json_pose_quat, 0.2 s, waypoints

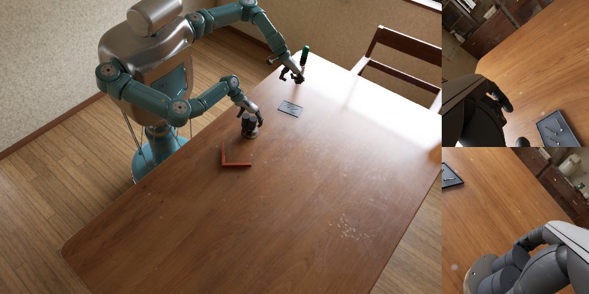R 477 180 852, 0 0 -100, 97 23 0, 96, tips 15 -9 124, 24 102 126, 7 102 126. L 520 442 933, 0 0 -100, -94 -34 0, 26, tips 16 -18 107, 16 -75 107, 6 -44 74. Base. Camera 1081 -728 2031, -40 47 -79, 75 66 1
{"right": {"position": [0.477, 0.180, 0.852], "rotation": [0.002, 0.621, 0.784, -0.001], "gripper": 0.096, "thumb": [0.015, -0.009, 0.124], "index": [0.024, 0.102, 0.126], "middle": [0.007, 0.102, 0.126]}, "left": {"position": [0.520, 0.442, 0.933], "rotation": [0.002, -0.820, 0.573, 0.001], "gripper": 0.026, "thumb": [0.016, -0.018, 0.107], "index": [0.016, -0.075, 0.107], "middle": [0.006, -0.044, 0.074]}, "base": [0.000, 0.000, 0.000]}

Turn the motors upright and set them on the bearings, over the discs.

{"right": {"gripper": 0.082, "thumb": [0.015, 0.001, 0.125], "index": [0.024, 0.094, 0.126], "middle": [0.007, 0.093, 0.126]}, "left": {"rotation": [0.002, -0.820, 0.572, 0.002], "gripper": 0.027, "middle": [0.006, -0.044, 0.073]}}
